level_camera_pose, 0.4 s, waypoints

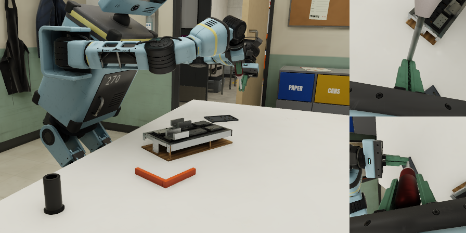R 264 134 1329, 26 75 61, 4 63 -78, 34. L 304 236 1426, -25 79 -57, -92 0 39, 2. Base. Camera 422, 0 25 97, 100 -2 0
R566534582526575561504563422034 L576559607475579443408500539002 B500500500

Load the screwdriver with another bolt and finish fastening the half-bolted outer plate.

R566534583526574562504563422000 L576558605475578443408500540000
